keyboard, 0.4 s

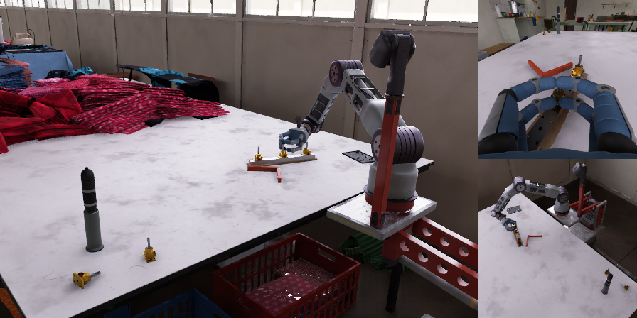R 210 565 1806, -59 24 -77, -79 -1 61, 0, tips 18 -7 131, 18 6 131, -18 9 132, -18 -10 132. Base. Camera 635, 1 33 94, 100 -2 0

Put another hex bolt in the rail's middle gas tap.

> f6 w1
